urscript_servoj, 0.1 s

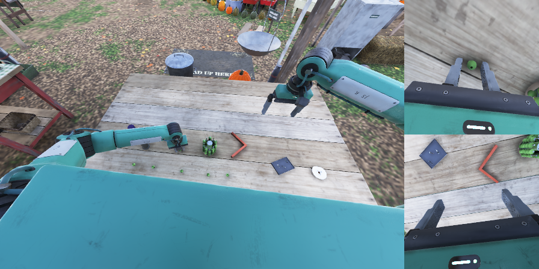R joints 80 54 -79 112 -94 95 -123, 539 -266 358, 0 1 -100, 0 100 1, 110. L joints 43 40 -82 99 -130 73 -97, 474 193 17, 0 0 -100, 36 -93 0, 36. Torso joints 775. Base. Camera 124 8 791, 52 6 -85, 12 -99 0
servoj([1.3976, 0.9496, -1.3723, 1.9543, -1.6443, 1.6601, -2.1505]) # right
rq_move(0) # right
servoj([0.7555, 0.7062, -1.4359, 1.7219, -2.2605, 1.2770, -1.6946]) # left
rq_move(172) # left
set_torso([0.775])
set_base([0.000, 0.000, 0.0000])

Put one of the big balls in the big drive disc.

servoj([1.3979, 0.9493, -1.3727, 1.9544, -1.6449, 1.6607, -2.1519]) # right
servoj([0.7560, 0.7054, -1.4361, 1.7217, -2.2595, 1.2785, -1.6944]) # left
rq_move(252) # left
set_base([0.000, 0.000, -0.0001])
